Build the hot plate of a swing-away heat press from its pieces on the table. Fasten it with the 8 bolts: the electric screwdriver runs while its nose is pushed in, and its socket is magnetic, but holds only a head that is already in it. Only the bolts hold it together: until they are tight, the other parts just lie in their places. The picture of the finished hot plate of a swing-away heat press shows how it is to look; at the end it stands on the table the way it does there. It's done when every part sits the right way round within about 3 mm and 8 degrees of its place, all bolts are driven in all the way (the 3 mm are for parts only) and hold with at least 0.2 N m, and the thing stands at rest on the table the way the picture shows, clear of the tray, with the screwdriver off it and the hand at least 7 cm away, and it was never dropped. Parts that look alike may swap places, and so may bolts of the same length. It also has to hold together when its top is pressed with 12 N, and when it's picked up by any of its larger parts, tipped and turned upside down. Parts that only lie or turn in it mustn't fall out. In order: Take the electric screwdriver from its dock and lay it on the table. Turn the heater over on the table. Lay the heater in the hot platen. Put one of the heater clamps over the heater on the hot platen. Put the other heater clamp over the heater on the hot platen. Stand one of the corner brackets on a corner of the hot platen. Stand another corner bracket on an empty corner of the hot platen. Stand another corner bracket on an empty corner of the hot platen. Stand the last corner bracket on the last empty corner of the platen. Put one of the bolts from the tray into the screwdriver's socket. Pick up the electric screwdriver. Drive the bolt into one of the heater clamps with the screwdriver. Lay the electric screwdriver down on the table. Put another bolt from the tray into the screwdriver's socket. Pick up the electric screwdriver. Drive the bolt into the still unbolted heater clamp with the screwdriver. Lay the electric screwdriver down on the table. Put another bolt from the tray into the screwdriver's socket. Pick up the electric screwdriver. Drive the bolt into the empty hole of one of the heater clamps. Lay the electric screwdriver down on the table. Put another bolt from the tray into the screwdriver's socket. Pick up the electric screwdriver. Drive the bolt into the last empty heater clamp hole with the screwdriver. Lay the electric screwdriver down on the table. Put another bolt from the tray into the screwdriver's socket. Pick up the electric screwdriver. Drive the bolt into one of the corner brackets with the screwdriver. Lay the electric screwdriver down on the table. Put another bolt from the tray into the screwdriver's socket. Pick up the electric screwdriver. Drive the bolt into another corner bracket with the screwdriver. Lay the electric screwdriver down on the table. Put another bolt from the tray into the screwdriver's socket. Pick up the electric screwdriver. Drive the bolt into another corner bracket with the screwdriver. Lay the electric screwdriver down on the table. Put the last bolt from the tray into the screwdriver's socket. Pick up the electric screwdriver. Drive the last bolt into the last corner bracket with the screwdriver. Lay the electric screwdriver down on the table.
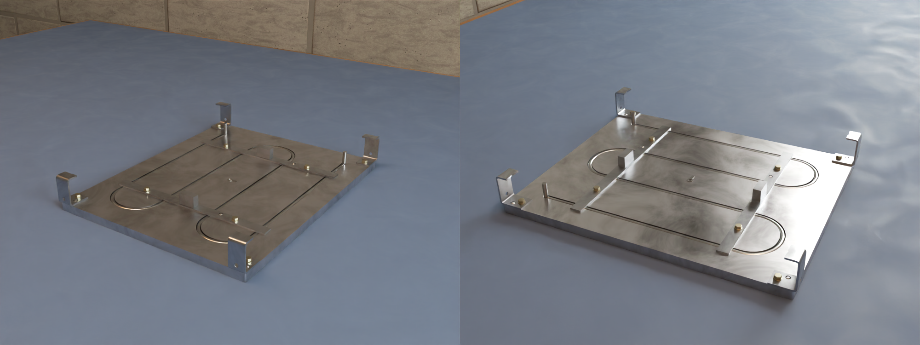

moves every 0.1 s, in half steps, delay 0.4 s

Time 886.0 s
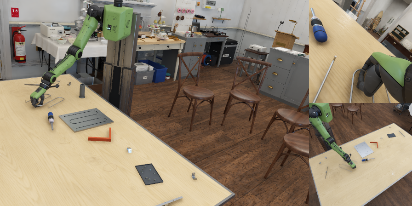C524 R333727676497600496447495415000t517541606i519551607m506545565r490542559e373645757

Ri499504500m499501505
Ri500503500m499501505
Rt500496500i499505499m500501504
Rt500494501i499505499
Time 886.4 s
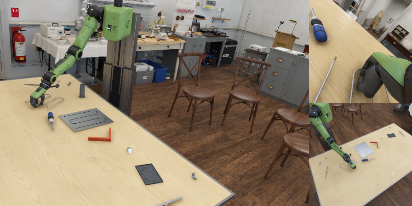C524 R333726676497600495447495415000t517537606i518558608m507543572r490541566e373645758

Rt500494501i499504499
hold
Rt500492501i499505499
Rt500491501i499505499m500501501
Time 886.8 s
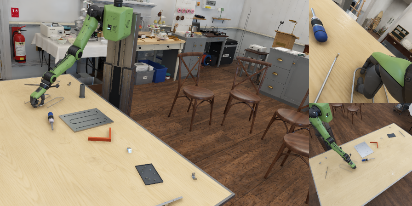C524 R333726676497600496447495415005t517534606i518562608m506543576r490541566e373645758

Rt500492500i500505498m500501500
Ri500502498
Rt500501499i501497498m500499498
Rt500507499i501492498m500500497r500500498
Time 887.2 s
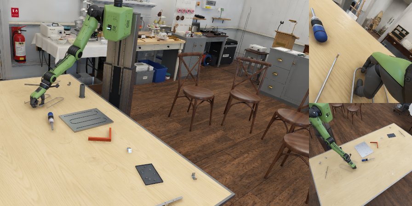C524 R333726676497600496447495415014t517527606i517568608m506544576r490541566e373645758

Rt501511498i502488496m500500497r500500497
Rm500500497r500500497
Rm500500498r500500498
Rt500499500i500499499
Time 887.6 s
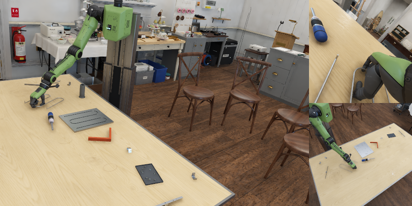C524 R333726676497600496447495415019t517524605i517571608m506544575r490541566e373645758

Rt499493502i499506501m500500502r500500502
Rt498488503i498510502m500499504r500500504
Rt499490503i499509502m500499504
Rt499492502i499507501m500500503
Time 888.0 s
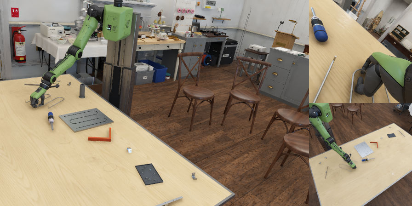C524 R333727676497600496447495415004t518534604i518562606m506544570r490541562e373645758

Rt500495501i500503500
Rt500496501i500500499
Ri500499500
Rt500497500i500499500
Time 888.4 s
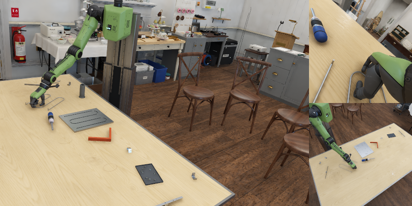C524 R333726676497600495447495415019t517524606i517572608m506543574r490541566e373645758

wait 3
Rt501498501
hold
Rt501499501
hold
R500500502
R500494500
R500482502500500500500
R499468506500500502500t500501500
R502460514
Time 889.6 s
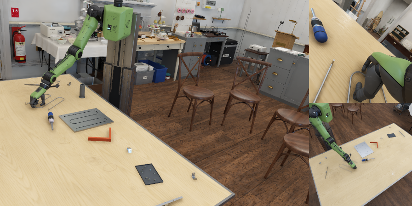C524 R334726676497600496447495415023t517521606i517573608m506544575r490541566e373645758

R504460523
R507462530500502500500
R509464532500502500500
R508468534502500502500
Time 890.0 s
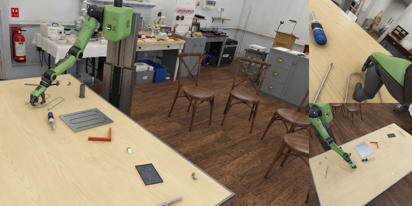C524 R334722677497600496447495415023t517520607i517573608m506544575r490541566e373647761

R508472534502500502500
R508476534
R507480528
R506486521
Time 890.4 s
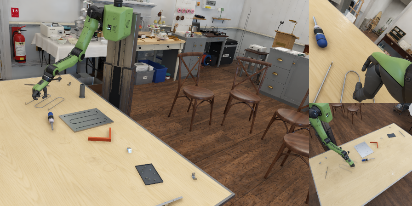C524 R335714683496600496446494416023t517521607i517573608m506544575r490541566e375652771

R504492513500500500500
R501498504
hold
hold
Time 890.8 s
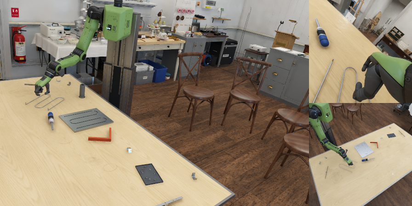C524 R337709689494600496446494416023t517521607i517573608m506544575r490541566e376654780

hold
hold
hold
hold
hold
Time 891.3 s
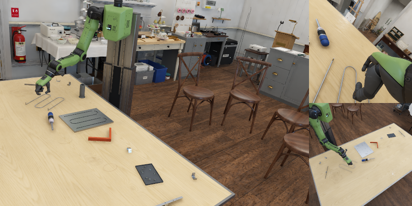C524 R337709690494600497446494416023t517521607i517573608m506544575r490541566e376655782

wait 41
R500492500
R500472498
R495460505500506500500
R483474528501516494500
R471496550502528490500
R465506563500534488500
R465508563500536488500
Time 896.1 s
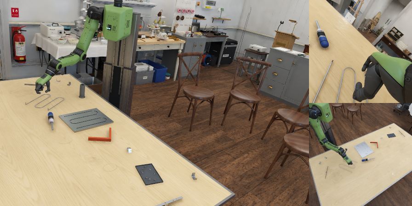C524 R337705690494600497446494416023t517521607i517573608m506544575r490541566e375655782

R467508563500536490500
R467508563501536492500
R466506565501536492500
R466506565499536494500
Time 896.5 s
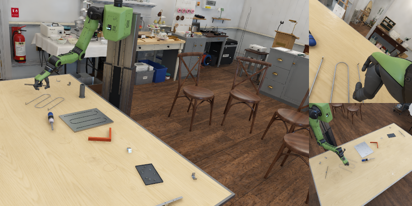C524 R332704701500600497430498429023t517521607i517573608m506544575r490541566e371654788

R468506566499536494500
R468506566501538494500
R470506566501538496500
R470506566498536498500
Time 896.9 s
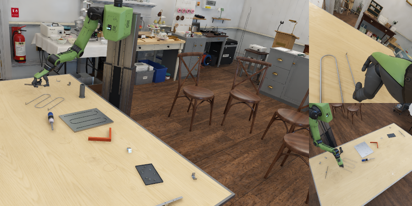C524 R325705714506600496414503450023t517521607i517573608m506544575r490541566e366653798

R472506566498536498500
R472506566500538498500
R472506566500538500500
R474504567500536502500
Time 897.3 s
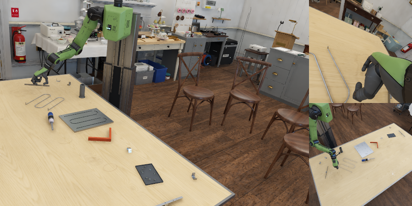C524 R320707727508599493404506474023t517521607i517573608m506544575r490541566e362650807

R474504567499536504500
R476504567497538504500
R478504569497538504500
R478504567499536506500
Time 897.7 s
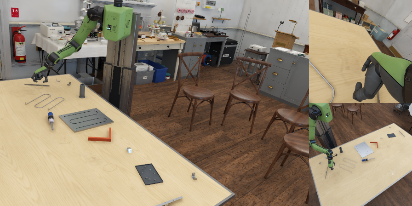C524 R314708741507599490400507501023t517521607i517573608m506544575r490541566e358646815

R480504568499536506500
R480504568499536508500
R482504570499536508500
R482504570498536510500
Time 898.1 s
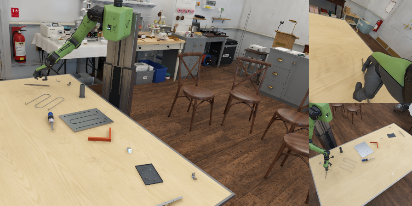C524 R310709755501599487404504527023t517521607i517573608m506544575r490541566e355642823

R484506570496536510500
R486506569496534511500
R490506561498530510500
R494504548499522508500
